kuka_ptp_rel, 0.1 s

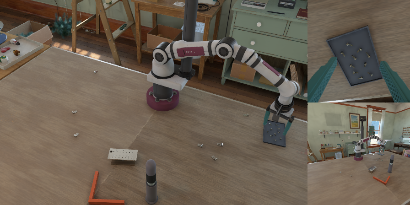R joints -86 63 54 -11 73 -103, 3 554 819, -14 4 -99, -27 -96 0, 80. Camera 989 457 1718, -66 -34 -67, -45 89 -1

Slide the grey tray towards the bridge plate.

PTP_REL {A1 0.12, A2 0.17, A3 -0.77, A4 -0.81, A5 0.73, A6 4.16}
GRIP(40.0)
